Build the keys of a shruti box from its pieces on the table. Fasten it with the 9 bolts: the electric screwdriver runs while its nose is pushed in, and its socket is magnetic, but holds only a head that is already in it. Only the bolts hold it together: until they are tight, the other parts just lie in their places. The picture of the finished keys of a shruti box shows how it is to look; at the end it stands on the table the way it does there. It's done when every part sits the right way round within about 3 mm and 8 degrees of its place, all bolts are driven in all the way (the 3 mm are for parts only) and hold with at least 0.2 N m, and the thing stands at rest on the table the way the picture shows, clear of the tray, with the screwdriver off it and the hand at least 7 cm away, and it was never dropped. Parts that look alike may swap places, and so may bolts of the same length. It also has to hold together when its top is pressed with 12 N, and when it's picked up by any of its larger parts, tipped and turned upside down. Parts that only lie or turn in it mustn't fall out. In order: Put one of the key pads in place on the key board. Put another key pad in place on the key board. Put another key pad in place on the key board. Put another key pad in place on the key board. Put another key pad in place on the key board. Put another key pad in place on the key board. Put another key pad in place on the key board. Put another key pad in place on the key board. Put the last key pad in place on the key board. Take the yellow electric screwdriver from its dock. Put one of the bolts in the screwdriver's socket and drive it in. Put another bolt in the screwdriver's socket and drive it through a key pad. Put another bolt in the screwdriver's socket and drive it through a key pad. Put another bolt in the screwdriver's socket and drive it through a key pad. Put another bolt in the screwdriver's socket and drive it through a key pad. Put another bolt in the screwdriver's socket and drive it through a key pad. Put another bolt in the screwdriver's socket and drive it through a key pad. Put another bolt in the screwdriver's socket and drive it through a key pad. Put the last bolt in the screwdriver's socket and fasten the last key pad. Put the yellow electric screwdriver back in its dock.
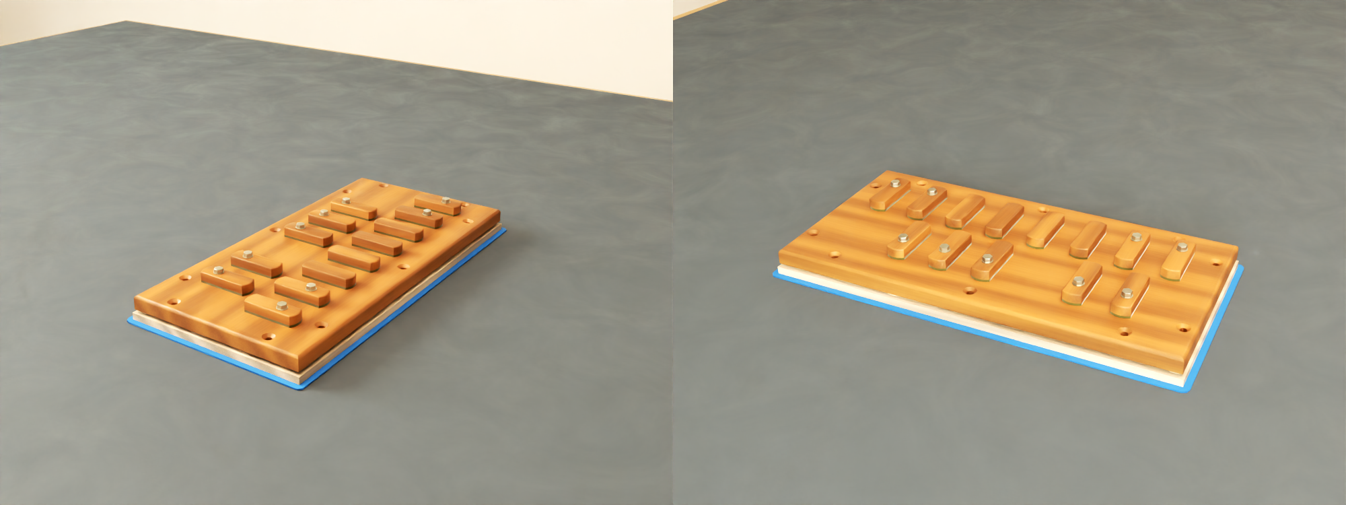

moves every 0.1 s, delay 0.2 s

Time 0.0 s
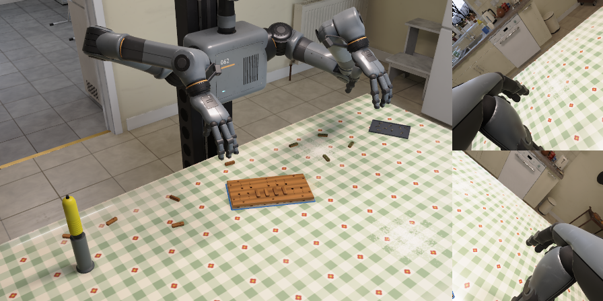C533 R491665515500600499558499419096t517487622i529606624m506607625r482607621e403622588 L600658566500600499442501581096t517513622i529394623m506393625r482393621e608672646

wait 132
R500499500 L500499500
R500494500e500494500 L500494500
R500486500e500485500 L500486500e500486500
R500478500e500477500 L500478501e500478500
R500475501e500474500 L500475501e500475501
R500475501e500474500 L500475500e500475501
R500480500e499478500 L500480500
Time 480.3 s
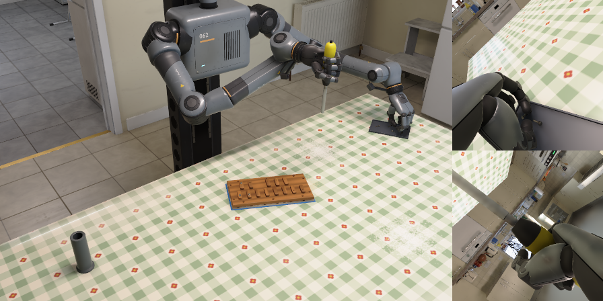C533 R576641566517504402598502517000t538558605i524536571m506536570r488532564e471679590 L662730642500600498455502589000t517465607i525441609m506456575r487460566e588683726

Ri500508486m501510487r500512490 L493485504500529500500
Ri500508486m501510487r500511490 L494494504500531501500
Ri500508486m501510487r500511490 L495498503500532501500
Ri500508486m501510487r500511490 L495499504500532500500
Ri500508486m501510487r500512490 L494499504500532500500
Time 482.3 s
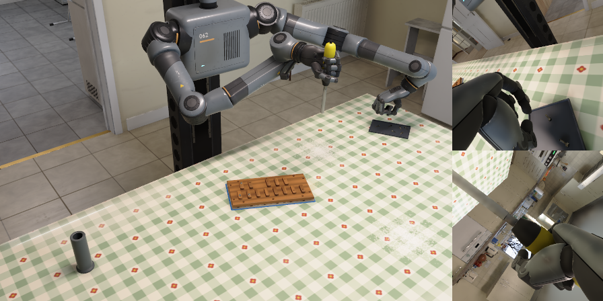C533 R576641566517503402598502517000t538558605i524536571m506536570r488532564e471680590 L649722646499600500598501481000t517465607i525441609m506456575r487460566e604657690

Ri500508486m501510487r500512490 L494500504500531500500e503487504
Ri500508486m501510487r500511490 L493502504501531500500
Ri500508486m501510487r500511490 L494506503500530500500e502492507
Ri500508486m501510487r500511490 L493515503500529500500
Ri500508486m501510487r500512490 L493521503500520500500
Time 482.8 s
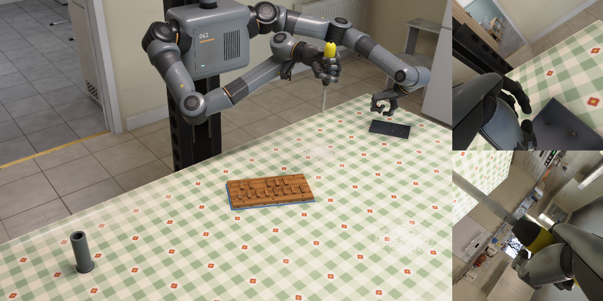C533 R576641566517503402598502517000t538558605i524536571m506536570r488532564e471679590 L645722648499600501571502430000t517465607i525441609m506456575r487460566e605652693

Ri500508486m501510487r500512490 L494527502500509500500
Ri500508486m501510487r500511490 L497520501
Ri500508486m501510487r500511490 L499508501
Ri500508486m501510487r500511490
Ri500508486m501510487r500512490
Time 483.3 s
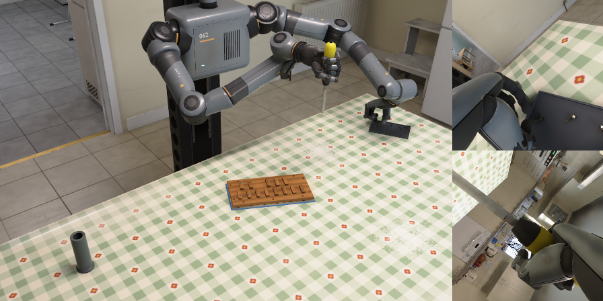C533 R576641566517504402598502517000t538558605i524536571m506536570r488532564e471679590 L642733649499600501552502414000t517465607i525441609m506456575r487460566e605655694

Ri500508486m501510487r500512490
Ri500508486m501510487r500511490
Ri500508486m501510487r500511490
Ri500508486m501510487r500511490 L499500500
Ri500508486m501510487r500512490
Ri500508486m501510487r500512490
Ri500508486m501510487r500511490
